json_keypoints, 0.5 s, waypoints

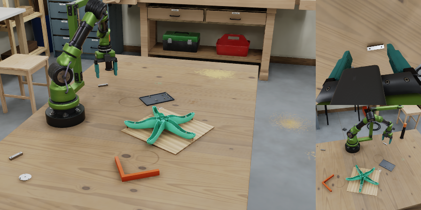R 46 385 72, 3 -5 -100, -80 -60 0, 84. Camera 789 -1380 809, -23 87 -44, 97 25 -1
{"arm": {"points": [42.5, 390.8, 191.6, 87.8, 416.5, 71.6, 4.1, 354.3, 72.0]}}

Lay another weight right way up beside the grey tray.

{"arm": {"points": [10.1, 393.0, 157.3, 52.3, 423.3, 37.2, -32.5, 362.5, 37.4]}}
